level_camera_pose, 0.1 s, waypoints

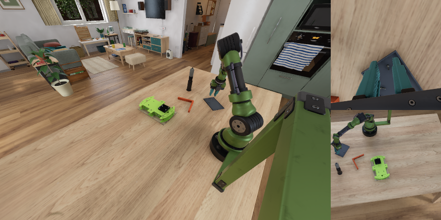R 384 503 745, -2 98 20, 98 6 -18, 26. Camera 553, 0 67 74, 100 0 0
R596626436498598520598506482026

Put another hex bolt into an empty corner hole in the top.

R596628436498598521598506482026
